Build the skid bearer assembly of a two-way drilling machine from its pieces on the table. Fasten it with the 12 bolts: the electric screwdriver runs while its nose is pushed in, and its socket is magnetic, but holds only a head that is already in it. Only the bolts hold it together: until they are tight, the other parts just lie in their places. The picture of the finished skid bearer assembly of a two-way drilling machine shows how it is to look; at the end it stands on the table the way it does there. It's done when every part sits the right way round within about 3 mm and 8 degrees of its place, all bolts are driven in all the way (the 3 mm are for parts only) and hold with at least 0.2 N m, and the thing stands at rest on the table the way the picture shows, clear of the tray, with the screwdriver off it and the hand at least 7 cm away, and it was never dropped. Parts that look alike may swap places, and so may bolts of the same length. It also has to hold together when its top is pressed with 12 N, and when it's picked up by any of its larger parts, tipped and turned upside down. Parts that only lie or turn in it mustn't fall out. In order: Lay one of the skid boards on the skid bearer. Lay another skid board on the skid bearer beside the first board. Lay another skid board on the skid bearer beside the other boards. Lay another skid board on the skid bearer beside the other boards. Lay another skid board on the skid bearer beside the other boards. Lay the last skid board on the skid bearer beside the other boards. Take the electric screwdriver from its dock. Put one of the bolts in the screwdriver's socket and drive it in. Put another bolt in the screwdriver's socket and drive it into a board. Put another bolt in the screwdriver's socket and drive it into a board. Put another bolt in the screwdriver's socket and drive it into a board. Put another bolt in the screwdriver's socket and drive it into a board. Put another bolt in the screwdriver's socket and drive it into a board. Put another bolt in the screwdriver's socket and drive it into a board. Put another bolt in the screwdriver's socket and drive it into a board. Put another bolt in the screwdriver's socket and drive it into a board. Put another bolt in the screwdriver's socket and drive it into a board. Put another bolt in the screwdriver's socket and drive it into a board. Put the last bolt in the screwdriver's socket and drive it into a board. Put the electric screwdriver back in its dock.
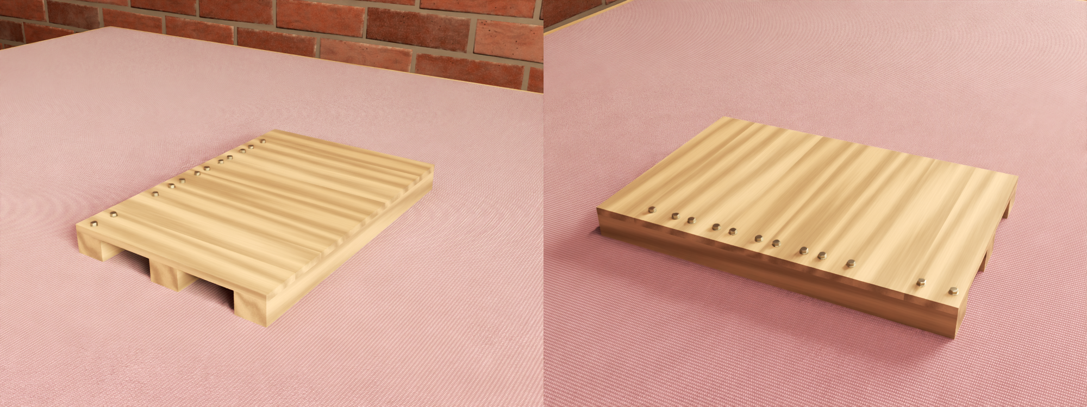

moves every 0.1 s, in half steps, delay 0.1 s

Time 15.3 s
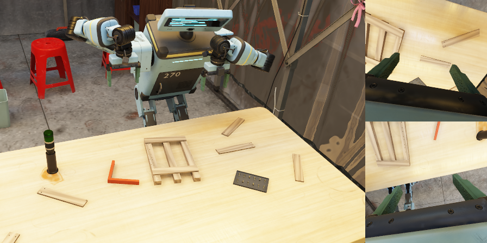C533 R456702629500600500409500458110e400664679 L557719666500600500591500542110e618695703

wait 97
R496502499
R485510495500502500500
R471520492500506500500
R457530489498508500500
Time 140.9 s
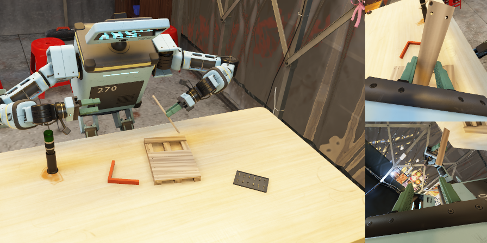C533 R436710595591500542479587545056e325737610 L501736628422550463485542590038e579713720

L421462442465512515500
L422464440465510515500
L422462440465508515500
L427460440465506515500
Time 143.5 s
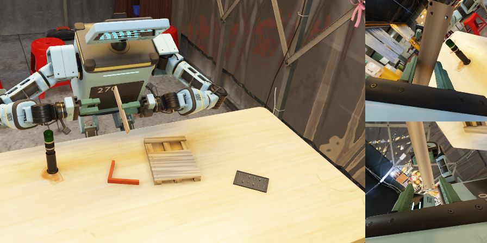C533 R436710595591500542479587545056e325737610 L458714596409500458479586546038e561732672

R523498513e519520491
R539496520e532524484
R552496526
R555498528502500501500
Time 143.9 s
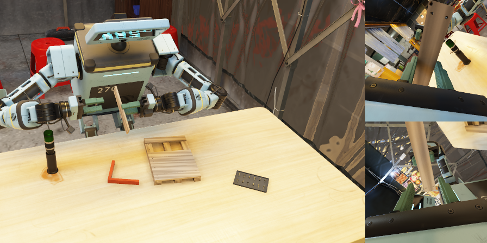C533 R443709598591500542479587545052e331741607 L458714596409500458479586546038e561732672

R551498528
R541500521
R528500515
R516500508
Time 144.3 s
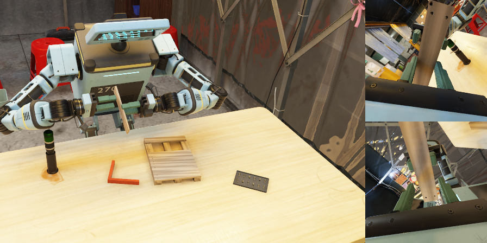C533 R453709603591500542479586546052e338743603 L458714596409500458479586546038e561732672

R509500504
R504502500500502500500
hold
R498500499
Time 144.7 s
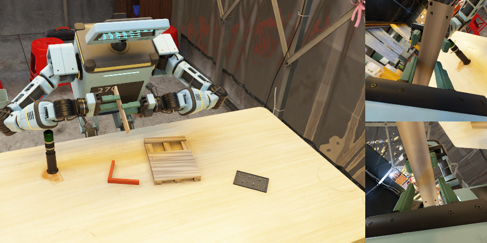C533 R455709604591500542479586546052e338743602 L458714596409500458479586546038e561732672

R498500499500500500460
R500500500500500500460
R500500500500500500460
R500500500500500500490
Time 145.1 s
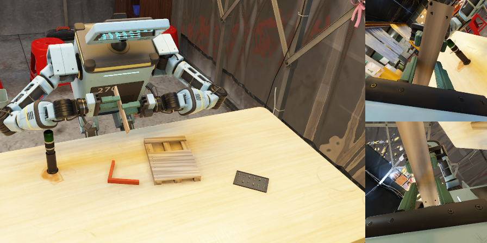C533 R454709604591500541479586546038e338743602 L458714596409500458479586546038e561732672

R500500500500500500490
R500500500500500500490
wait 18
L500500500500500500514
hold
hold
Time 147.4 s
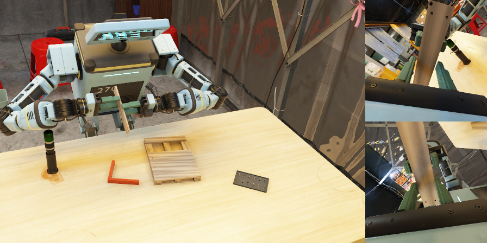C533 R454709604591500541479586546038e338743602 L458714596409500458479586546052e561732672

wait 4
R494502499498500504500 L505502503
R490508498497500505500 L514502509
R497520501492500516500 L530506516
R509536504487500529500 L544514525e521518545
